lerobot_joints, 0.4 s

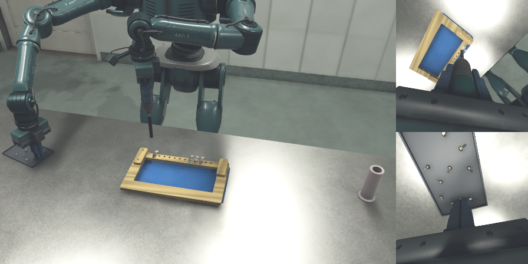R joints 83 38 -119 57 -75 59 126, 559 -347 15, 0 0 -100, -94 33 0, 2. L joints 88 16 -77 83 87 -102 0, 489 35 260, -1 0 -100, -92 -40 1, 36. Torso joints 399. Base. Camera 1361 393 832, -77 -18 -61, -23 97 0
{"right_j1.pos": 82.7, "right_j2.pos": 37.5, "right_j3.pos": -118.7, "right_j4.pos": 56.6, "right_j5.pos": -75.2, "right_j6.pos": 59.3, "right_j7.pos": 126.1, "right_grip.pos": 2, "left_j1.pos": 87.9, "left_j2.pos": 15.7, "left_j3.pos": -77.3, "left_j4.pos": 82.5, "left_j5.pos": 86.5, "left_j6.pos": -102.1, "left_j7.pos": 0.0, "left_grip.pos": 32, "t1.pos": 398.8, "forward.pos": 0.0, "left.pos": 0.0, "turn_left.pos": 0.0}

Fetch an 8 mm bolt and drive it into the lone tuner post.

{"right_j1.pos": 86.5, "right_j2.pos": 39.9, "right_j3.pos": -118.6, "right_j4.pos": 61.7, "right_j5.pos": -75.9, "right_j6.pos": 61.3, "right_j7.pos": 126.4, "right_grip.pos": 0, "left_j1.pos": 88.1, "left_j2.pos": 15.7, "left_j3.pos": -77.2, "left_j4.pos": 82.5, "left_j5.pos": 86.6, "left_j6.pos": -102.2, "left_j7.pos": 0.1, "left_grip.pos": 1, "t1.pos": 399.0, "forward.pos": 0.0, "left.pos": 0.1, "turn_left.pos": 0.0}
